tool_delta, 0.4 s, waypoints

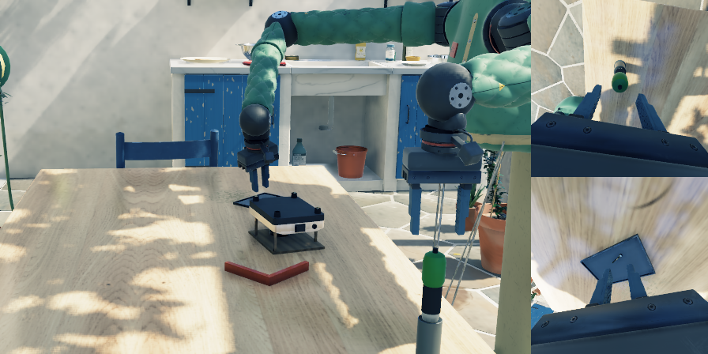R -6 532 2097, 8 95 30, -80 24 -55, 25. L 273 346 1123, 1 100 0, -100 1 -3, 60. Camera 593, 0 24 97, 100 -2 0

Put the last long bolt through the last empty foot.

R507505495512488533496 L500500500500500500500
